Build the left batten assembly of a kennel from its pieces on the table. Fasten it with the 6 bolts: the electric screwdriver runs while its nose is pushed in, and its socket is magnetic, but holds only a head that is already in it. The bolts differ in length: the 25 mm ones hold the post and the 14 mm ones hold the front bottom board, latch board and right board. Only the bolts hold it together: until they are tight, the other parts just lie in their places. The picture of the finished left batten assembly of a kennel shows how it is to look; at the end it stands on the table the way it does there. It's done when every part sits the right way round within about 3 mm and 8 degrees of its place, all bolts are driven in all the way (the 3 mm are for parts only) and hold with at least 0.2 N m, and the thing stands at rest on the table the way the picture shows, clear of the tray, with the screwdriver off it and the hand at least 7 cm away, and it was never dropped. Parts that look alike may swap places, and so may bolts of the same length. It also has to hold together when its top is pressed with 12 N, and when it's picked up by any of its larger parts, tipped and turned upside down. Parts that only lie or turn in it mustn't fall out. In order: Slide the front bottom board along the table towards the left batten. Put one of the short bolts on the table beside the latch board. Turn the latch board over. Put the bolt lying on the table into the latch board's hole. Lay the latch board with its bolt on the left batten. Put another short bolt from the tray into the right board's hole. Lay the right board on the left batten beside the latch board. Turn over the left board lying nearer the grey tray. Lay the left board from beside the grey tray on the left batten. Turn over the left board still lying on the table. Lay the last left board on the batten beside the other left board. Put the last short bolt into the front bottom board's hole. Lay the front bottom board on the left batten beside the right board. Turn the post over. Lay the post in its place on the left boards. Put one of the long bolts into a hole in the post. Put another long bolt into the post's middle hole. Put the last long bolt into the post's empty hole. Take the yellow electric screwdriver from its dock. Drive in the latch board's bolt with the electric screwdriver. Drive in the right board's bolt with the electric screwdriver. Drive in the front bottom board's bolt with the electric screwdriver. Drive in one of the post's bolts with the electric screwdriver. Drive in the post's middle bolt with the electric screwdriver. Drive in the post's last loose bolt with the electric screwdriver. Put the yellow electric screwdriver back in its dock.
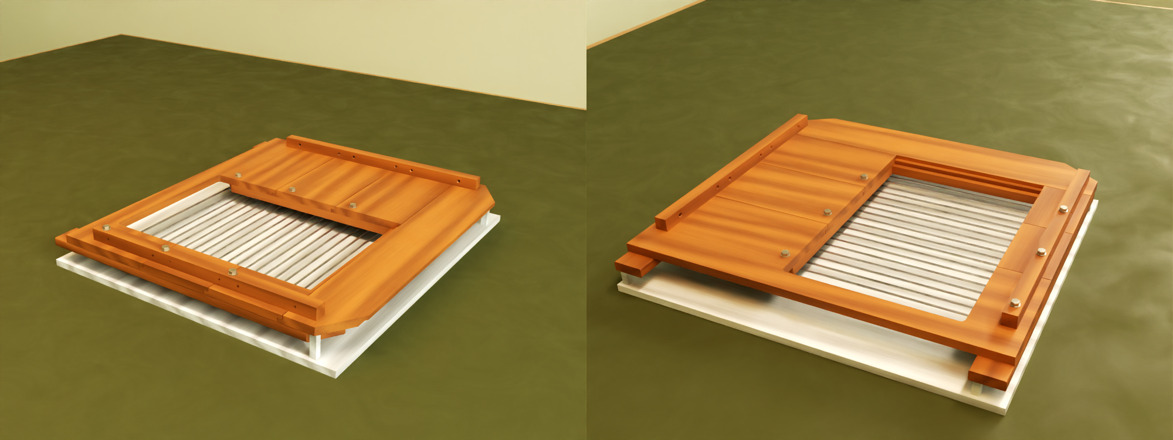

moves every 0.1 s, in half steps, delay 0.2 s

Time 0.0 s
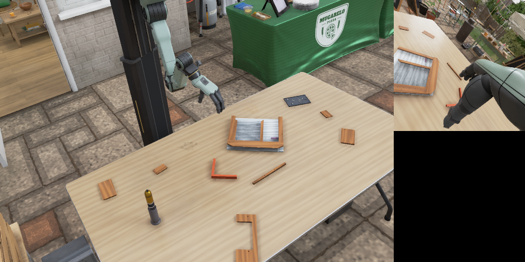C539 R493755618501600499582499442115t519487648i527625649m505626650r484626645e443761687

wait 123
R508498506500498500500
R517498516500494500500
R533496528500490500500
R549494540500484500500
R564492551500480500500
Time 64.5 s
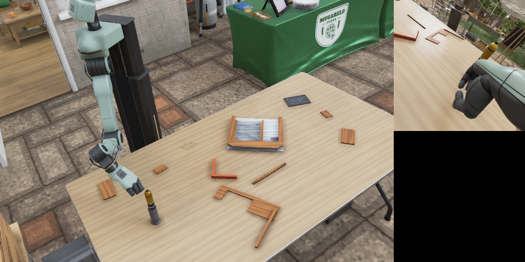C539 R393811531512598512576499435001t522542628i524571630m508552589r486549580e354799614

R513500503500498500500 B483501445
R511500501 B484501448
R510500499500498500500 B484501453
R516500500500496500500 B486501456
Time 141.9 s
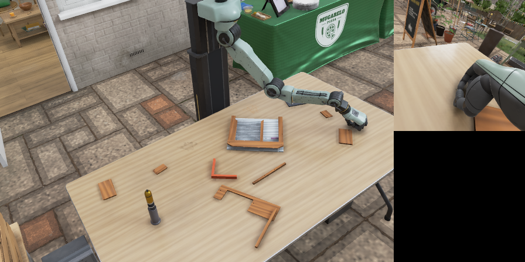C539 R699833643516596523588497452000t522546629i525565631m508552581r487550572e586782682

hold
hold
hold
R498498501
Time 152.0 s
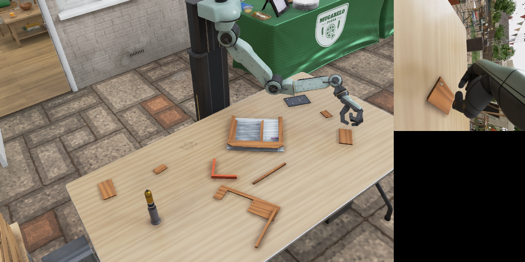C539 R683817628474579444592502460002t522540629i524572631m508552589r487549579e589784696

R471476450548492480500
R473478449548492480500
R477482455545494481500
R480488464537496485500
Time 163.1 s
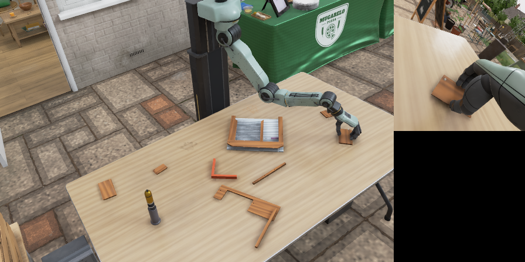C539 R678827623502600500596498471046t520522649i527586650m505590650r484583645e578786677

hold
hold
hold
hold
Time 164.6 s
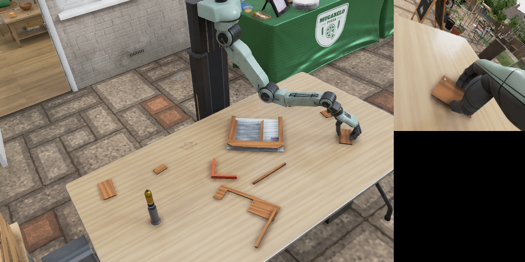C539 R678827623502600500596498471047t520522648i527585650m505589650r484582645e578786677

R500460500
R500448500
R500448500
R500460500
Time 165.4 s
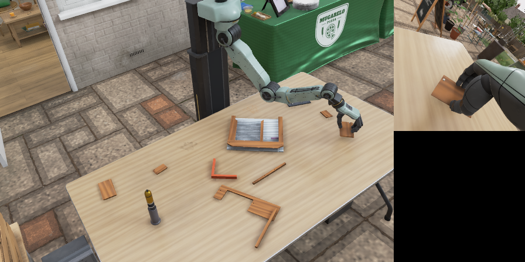C539 R677814623501600500596499471046t520522648i527585650m505589650r484582645e580784676

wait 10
R500498500
hold
hold
hold
hold
hold
hold
hold
hold
hold
R500498500
R500490500
R500480500e500480500
R500472500e500466500
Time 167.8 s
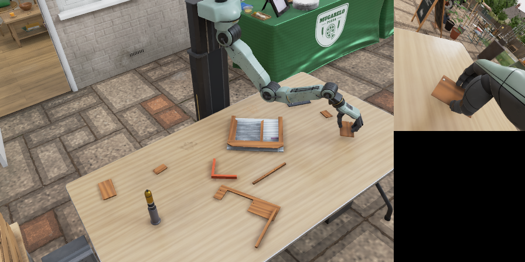C539 R678813623501600500596499471046t520522648i527585650m505589650r484582645e580783675

R500466500e500460500
R501460502e500458500
R500450500e500450500
R500444500e500444500
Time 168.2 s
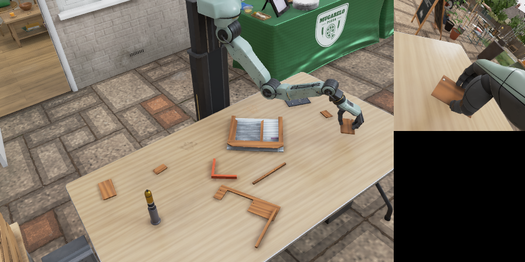C539 R678807623501600500596499471046t520522648i527585650m505589650r484582645e580777675

R500440500e498436501
R500434500e499428502
R500430500e497418503
R498428501e493408506
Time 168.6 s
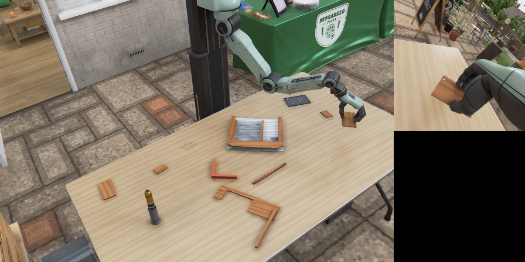C539 R678795623501600500596499471046t520522648i527585650m505589650r484582645e581767675

R498428501e490398507
R498426501e486388510
R500426500e483380513
R498428501e480372516
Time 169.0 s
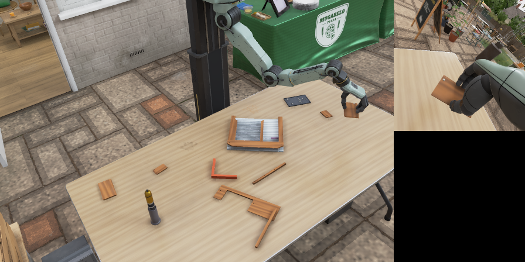C539 R678779623501600500596500471046t520522648i527585650m505589650r484582645e582755674

R499432502e476368519
R499436502e472362520
R498438501e469360523
R498444501e465360524
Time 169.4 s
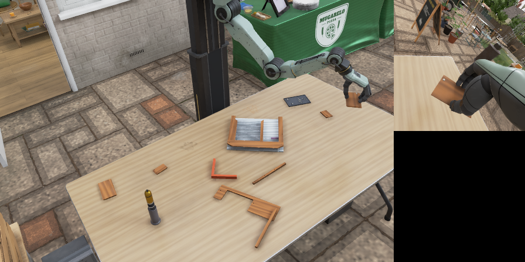C539 R678763623500600501596500471046t520522648i527585650m505589650r484582645e584743673

R498450501e464362527
R497458503e462368529
R497466503e462374529
R499474502e462384529
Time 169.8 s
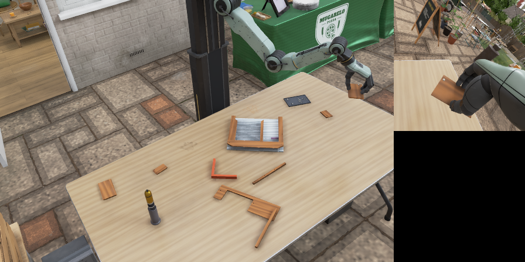C539 R678750623500600501596500471046t520522648i527585650m505589650r484582645e585731672

R498482501e464394527
R498490501e465410524
Re469424523
Re474440520
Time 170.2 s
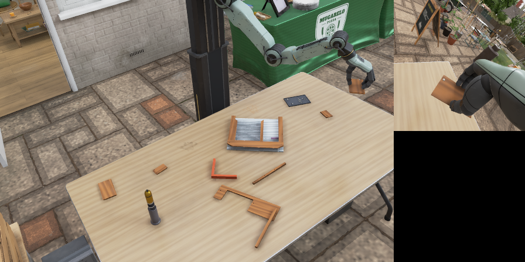C539 R678744623500600501596500471046t520522648i527585650m505589650r484582645e584723673

Re480452516
Re486466510
hold
hold
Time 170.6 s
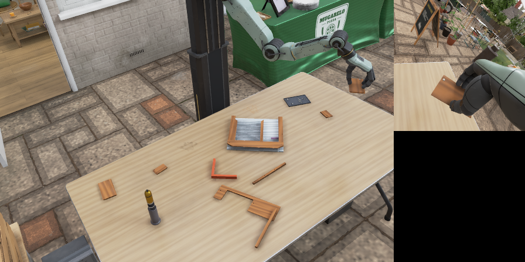C539 R678743623501600500596499471046t520522648i527585650m505589650r484582645e581716674

hold
hold
R494500500500496500500
R482504501500492500500
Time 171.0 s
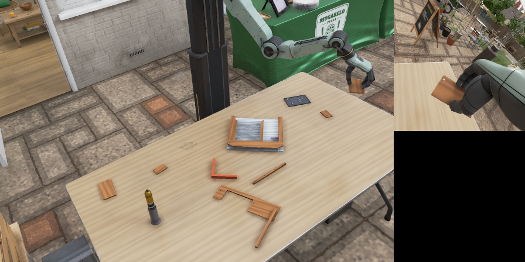C539 R678744623501600500596499471046t520522648i527585650m505589650r484582645e580714675

R465512501500486500500
R449522502500476500500
R432530500500468500500
R417536500501462502500
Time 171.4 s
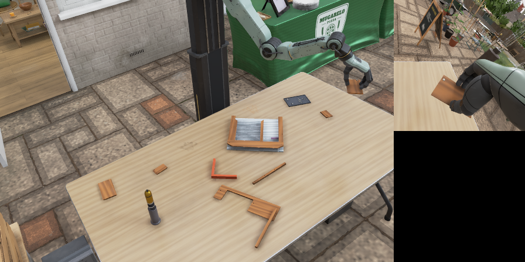C539 R674745624501600500597499477046t520522648i527585650m505589650r484582645e578716675

R411540500501458502500
R409544502501458502500
R412548504501460502500
R411552502501460502500
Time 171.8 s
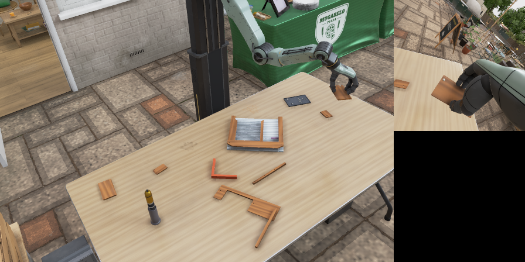C539 R656753624501600499600499505046t519522648i527585650m505589650r484582645e567722675

R413554499501458504500
R413554499501460504500
R413554501503460503500
R415556501501460502500
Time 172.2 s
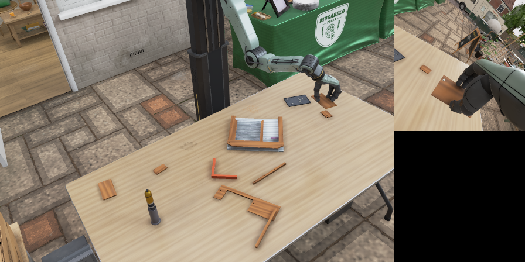C539 R637764624501600499594500535046t519522648i527585650m505589650r484582645e557726674

R418556502501462502500
R418558502501462504500
R417558500499460502500
R415558501499462502500
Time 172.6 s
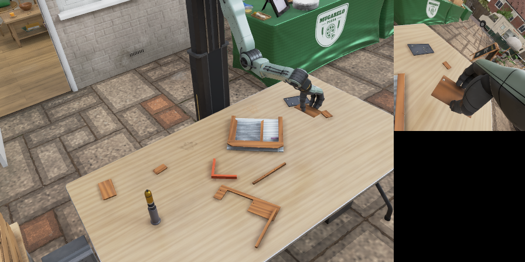C539 R618776624501600499579500561046t519522648i527585650m505589650r484582645e551728674

R418560502501464502500
R419560500501464502500
R421562501499462502500
R423562501499464502500
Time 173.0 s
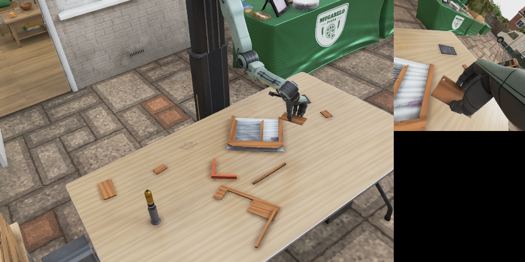C539 R599790624501600499558501582046t519522648i527585650m505589650r484582645e546729673

R426562502499466504500
R434560502499470502500
R448552500499476502500e497488488
R465542499499484502500
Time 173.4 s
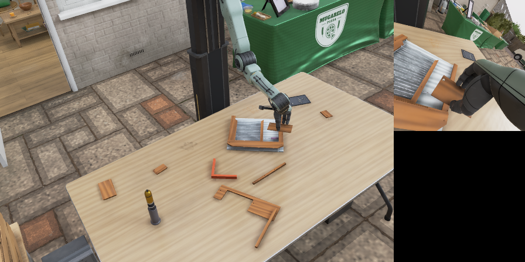C539 R582804624501600498533501594046t519522648i527585650m505589650r484582645e543729672

R481528497499490502500
R492518500
R498508501
hold
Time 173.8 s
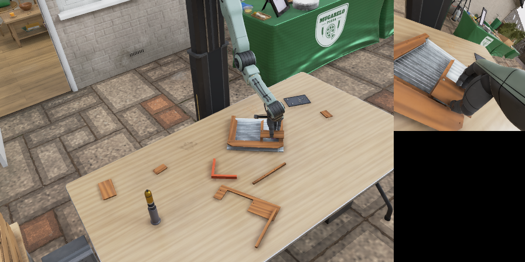C539 R574813624501600498520502598046t519522648i527585650m505589650r484582645e543726669

hold
hold
hold
hold
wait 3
